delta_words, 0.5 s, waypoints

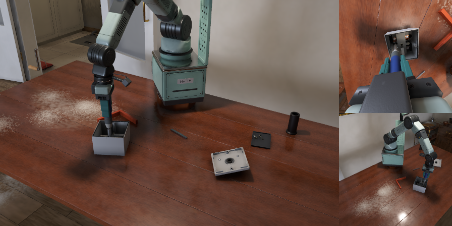R -231 638 1145, 0 100 1, 6 -1 100, 29. Camera 820, 0 49 87, 100 -1 0

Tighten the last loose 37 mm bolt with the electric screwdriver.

R down 12 tipaway 0 close 29
